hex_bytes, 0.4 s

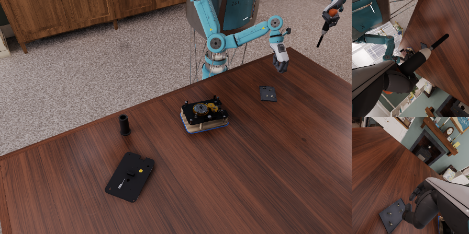R 498 804 1101, -1 100 4, 24 4 -97, 3, tips 18 33 106, 18 61 108, 6 43 74. L 784 639 1258, 14 26 -95, 97 -21 9, 0, tips 36 -64 103, 19 -34 74, 6 -34 73. Base. Camera 1698, 0 72 70, 100 0 0

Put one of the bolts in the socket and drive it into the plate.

7D682C8588027E761CF098007E880080181A800800800800800800800800800800FFF800800800800800800800800800800800800
